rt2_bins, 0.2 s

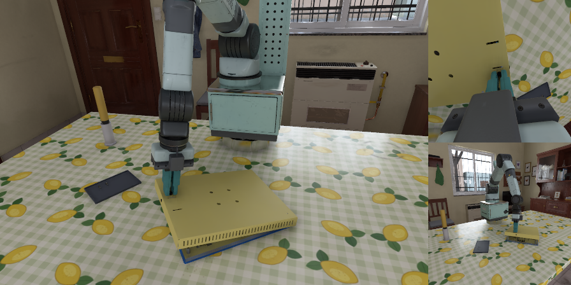R 475 -121 848, 10 -13 -99, 60 -79 17, 9. Camera 1001 154 1282, -85 -25 -46, -26 96 -4

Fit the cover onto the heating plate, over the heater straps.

0 129 127 125 130 130 128 254
